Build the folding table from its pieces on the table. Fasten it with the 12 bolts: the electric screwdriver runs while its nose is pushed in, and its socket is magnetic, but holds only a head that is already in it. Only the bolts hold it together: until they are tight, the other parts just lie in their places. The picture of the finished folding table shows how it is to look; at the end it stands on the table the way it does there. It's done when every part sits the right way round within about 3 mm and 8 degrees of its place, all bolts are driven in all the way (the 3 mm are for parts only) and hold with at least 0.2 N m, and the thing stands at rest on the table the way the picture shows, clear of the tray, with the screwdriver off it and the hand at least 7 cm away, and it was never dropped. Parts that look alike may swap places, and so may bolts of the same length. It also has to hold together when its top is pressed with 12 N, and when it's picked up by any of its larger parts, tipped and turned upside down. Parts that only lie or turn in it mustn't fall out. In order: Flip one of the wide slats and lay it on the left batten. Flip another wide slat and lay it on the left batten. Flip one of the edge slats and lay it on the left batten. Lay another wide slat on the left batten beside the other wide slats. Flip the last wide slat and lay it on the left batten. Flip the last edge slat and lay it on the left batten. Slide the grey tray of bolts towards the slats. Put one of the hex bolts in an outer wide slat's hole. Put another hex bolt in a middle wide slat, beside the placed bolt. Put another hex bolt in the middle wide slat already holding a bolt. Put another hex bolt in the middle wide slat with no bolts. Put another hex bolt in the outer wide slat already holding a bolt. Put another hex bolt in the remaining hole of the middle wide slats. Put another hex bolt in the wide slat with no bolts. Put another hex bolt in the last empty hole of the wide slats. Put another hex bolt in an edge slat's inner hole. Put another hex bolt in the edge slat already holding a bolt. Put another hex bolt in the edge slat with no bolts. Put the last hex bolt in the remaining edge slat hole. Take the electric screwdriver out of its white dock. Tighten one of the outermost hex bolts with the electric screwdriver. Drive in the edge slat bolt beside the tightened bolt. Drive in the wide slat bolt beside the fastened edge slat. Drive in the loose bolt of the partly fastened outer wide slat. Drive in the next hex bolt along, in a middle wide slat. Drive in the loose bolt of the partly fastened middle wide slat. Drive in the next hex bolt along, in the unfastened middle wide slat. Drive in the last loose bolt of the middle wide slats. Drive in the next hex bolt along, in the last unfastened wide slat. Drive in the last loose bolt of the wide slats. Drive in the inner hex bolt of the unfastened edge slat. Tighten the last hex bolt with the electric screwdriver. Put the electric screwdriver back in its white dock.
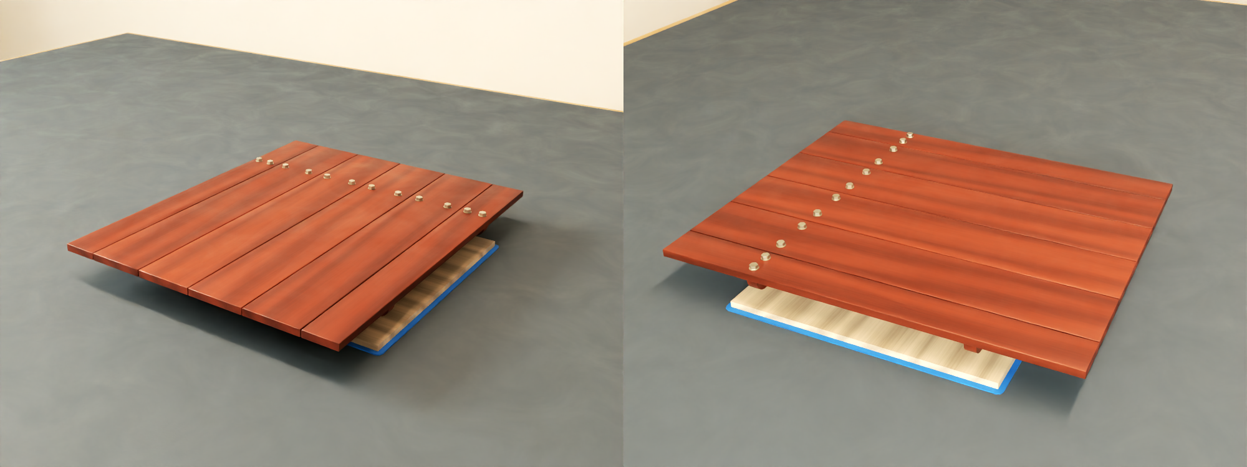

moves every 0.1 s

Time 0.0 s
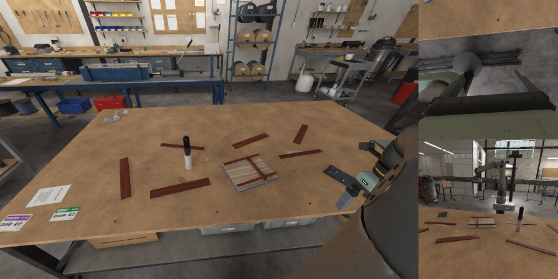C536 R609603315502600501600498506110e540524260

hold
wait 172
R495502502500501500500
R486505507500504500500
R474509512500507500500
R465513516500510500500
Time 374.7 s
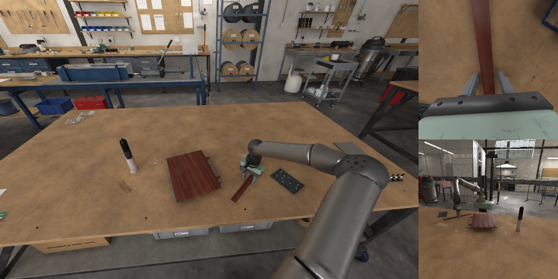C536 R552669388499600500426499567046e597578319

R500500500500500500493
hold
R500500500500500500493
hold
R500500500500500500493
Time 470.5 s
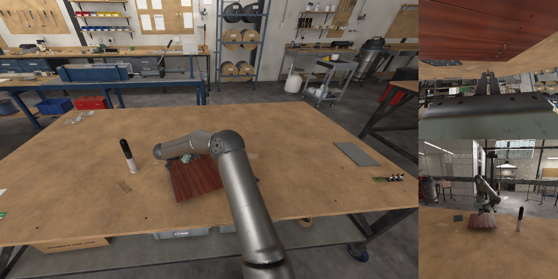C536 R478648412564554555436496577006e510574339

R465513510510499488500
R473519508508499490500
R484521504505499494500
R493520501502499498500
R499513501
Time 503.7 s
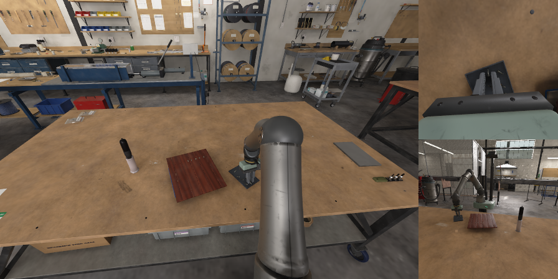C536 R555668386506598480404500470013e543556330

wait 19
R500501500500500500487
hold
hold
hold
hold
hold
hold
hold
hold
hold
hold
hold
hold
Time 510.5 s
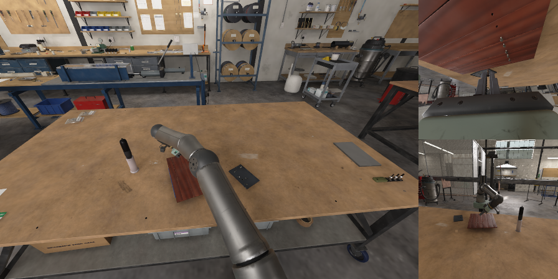C536 R476646409571570499503498600006e494593341

R472499511505465481500
R472502511506466482500
R474509509507469485500
R478518508507474489500
R486523505505483493500
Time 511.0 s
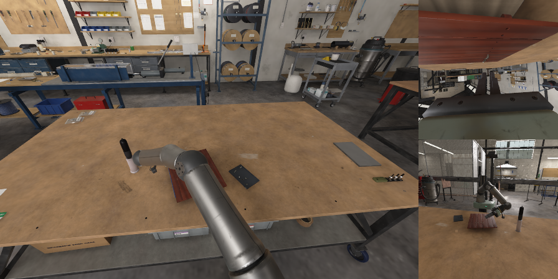C536 R460652412573540556440497580006e486588335

R494523502503492497500
R498517501
R500509500e501506503
R500505500
R500503500
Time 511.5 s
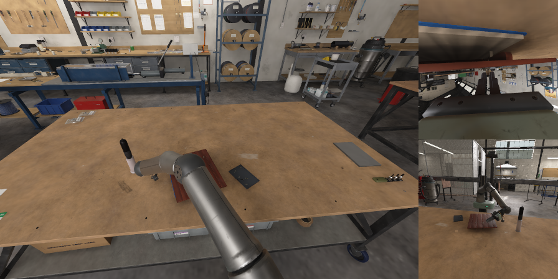C536 R459660413570536562435496576006e485592336

R499502499
R500502499
R500502500
R500502501
R500502500
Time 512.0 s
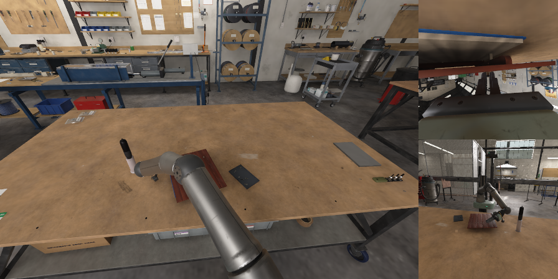C536 R459661413570536562435496576006e485593336

R500503500
R500504500
hold
hold
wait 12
R500503500
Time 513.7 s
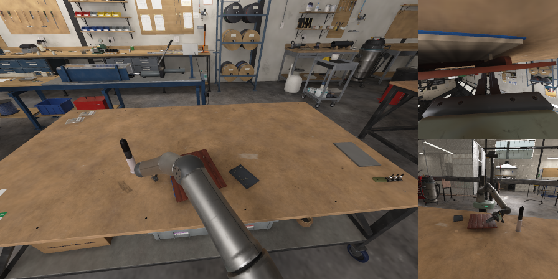C536 R459661413570536562435496576006e484593336

R501501500
hold
R502501499
hold
R501501499
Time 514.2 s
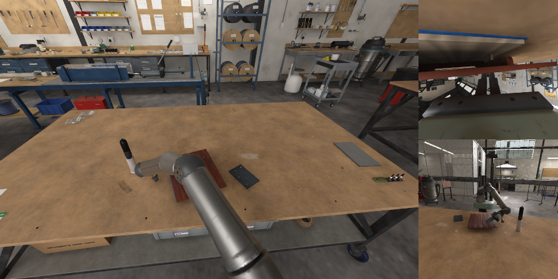C536 R459661412570536562435496576006e485593336

R500502500
hold
R500501499
hold
hold
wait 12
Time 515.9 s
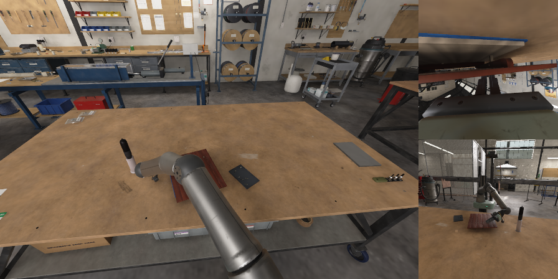C536 R459662412570536562435496576006e485593336

R501500500500500500514
R501500500500500500507
hold
hold
hold
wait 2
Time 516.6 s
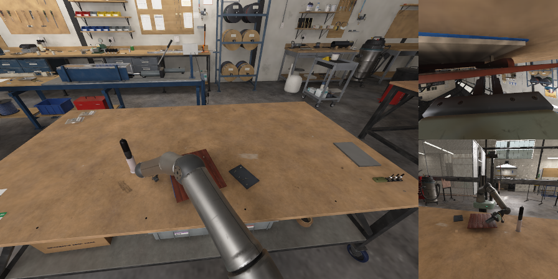C536 R459662412570536562435496576013e485593336

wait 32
R500496499
R502486499499500500500
R509478499497500503500
R522478499492500509500
R533484498488500514497e547458505
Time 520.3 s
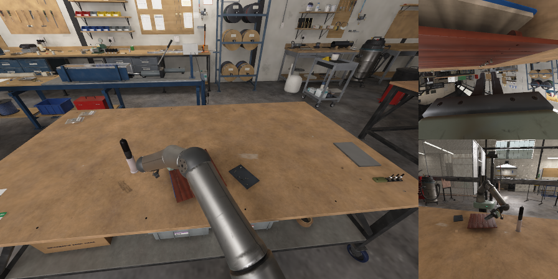C536 R464654412567544560435497576013e492582336

R540492496486501516500
R541498495485501517500
R541500494485501517500
R541501494485501517500
R540501495485501518500e557483497
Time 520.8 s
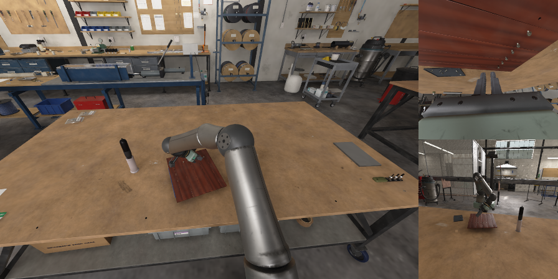C536 R487650410549576543437497577010e521564336

R540500496485501518500
R541499496486500517500
R541499495486500517500
R540500495485501517500
R540501496485501517500e552512498
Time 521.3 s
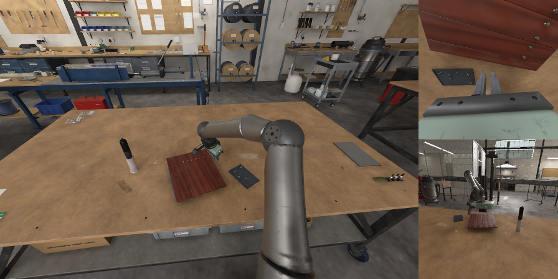C536 R507648408523595521438498578010e550560333

R542501497485500517500
R543503496486500517500
R540509496487501516500
R536517496488501514500
R526527497490500511500
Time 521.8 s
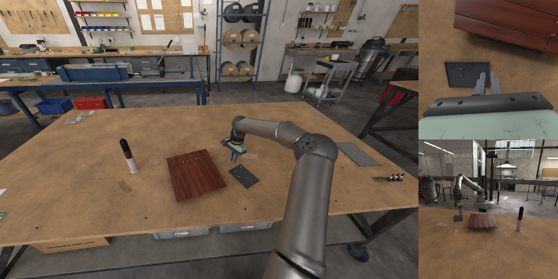C536 R533651407490599493439499579010e574572332

R516532498494500507500
R508530498497500503500
R503523499499500501500
R501514500
R500507500
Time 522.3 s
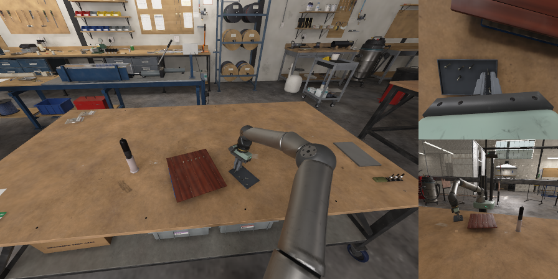C536 R538665406483598487439500579010e578582335

R499504500
R499504500
R500503500
R500502500
R500502500
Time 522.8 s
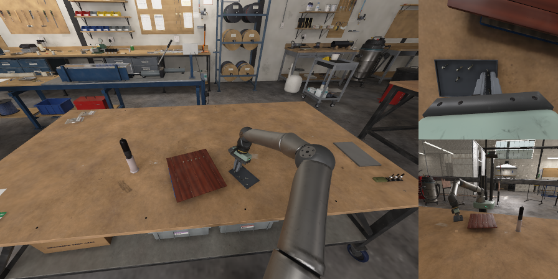C536 R538667406484598487439500579010e578582336

R500503500
R500503500
R500503500e503504500
hold
hold
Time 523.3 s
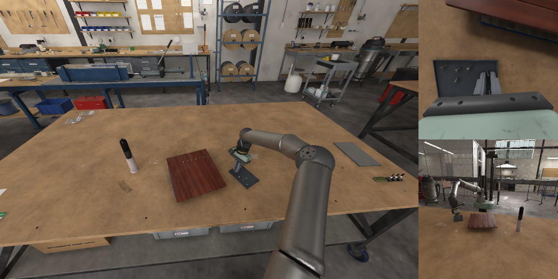C536 R538668407484598487439500579010e579584336

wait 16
R500501500500500500490
hold
hold
hold
hold
hold
hold
hold
hold
hold
hold
hold
hold
R500499500
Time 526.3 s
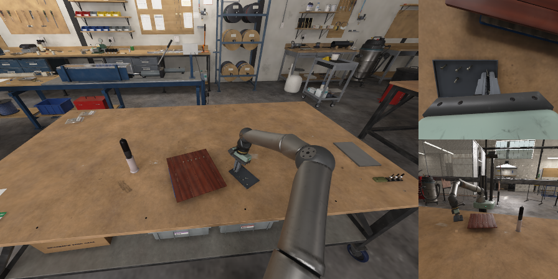C536 R538668407484598488439500579006e579584336

R500490500
R499478500
R495465501502499498500
R489459502504498496500
R479462502507497493500
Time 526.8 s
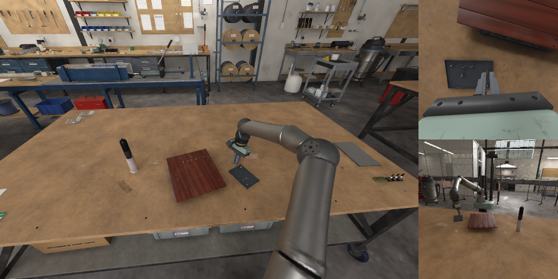C536 R535654407487599491438499578006e576575333

R471471503510496490500
R465483504513496487500e471474497
R462492505514496486500
R460497505515495487500
R459498504516495487500
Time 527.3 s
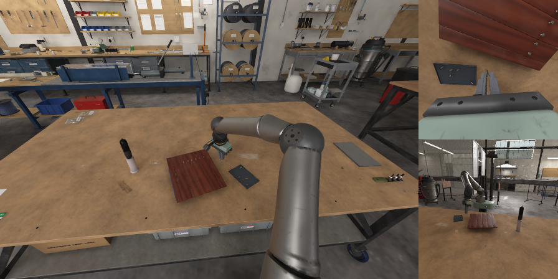C536 R513646408512598517430496572006e559562331

R460497503516495487500
R460497504516495488500
R461498504516495488500e460494500
R460499504517495488500
R457498504517496488500
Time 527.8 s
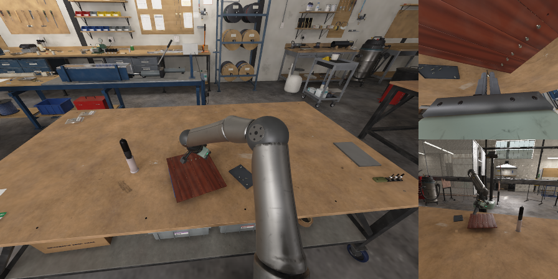C536 R490646409530583547423492563006e536557331

R456497504518496489500
R457499504518496489500e457510503
R458499503518496489500
R458501503518496490500
R459504502518496491500
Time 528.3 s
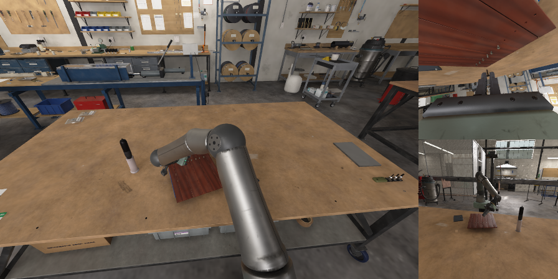C536 R466648410539555573416488554006e511563332

R465512502516496492500e462528504
R472519501513497493500
R483522501509498496500
R491521500504499498500
R498515500
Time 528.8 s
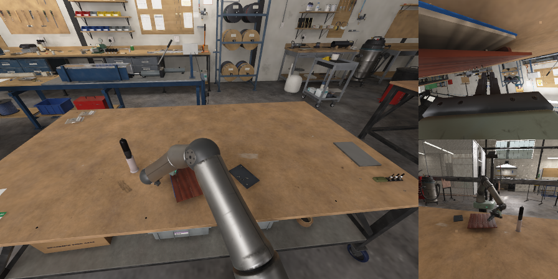C536 R456658410540538583413487548006e495576334

R500508500
R500504500
hold
R499502500
hold
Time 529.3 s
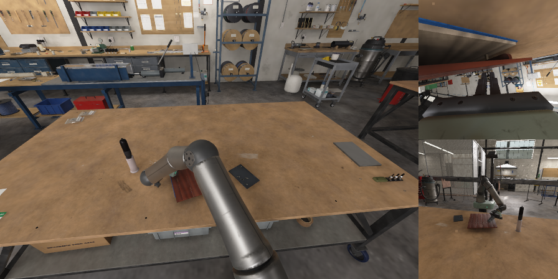C536 R455660410540539583413487548006e495578335

R500502500
R500503500
R500504500
R500504500
hold
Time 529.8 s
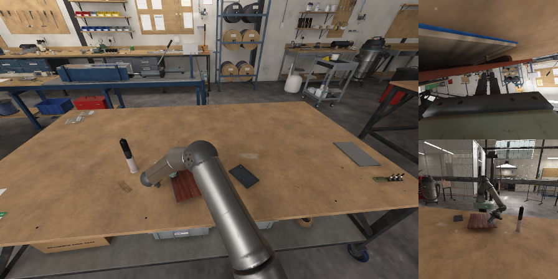C536 R455661410541538583414486548006e494578335

hold
hold
hold
hold
hold
hold
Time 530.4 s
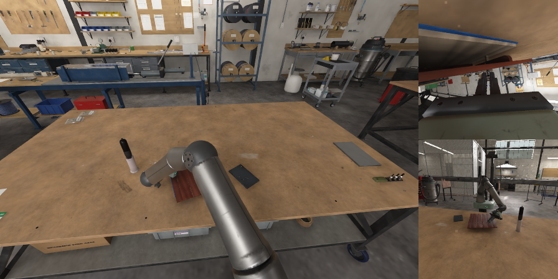C536 R455661410541538583414487548006e494579335

hold
hold
hold
hold
hold
hold
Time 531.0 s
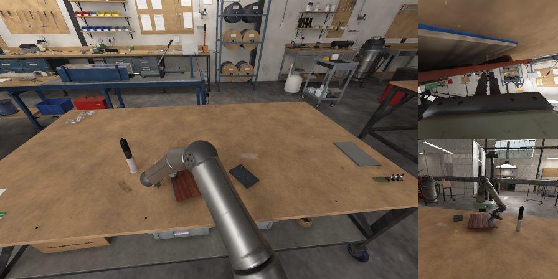C536 R455661410541538583414487548006e494578335

hold
hold
hold
R500503500
R500502500
R499501500
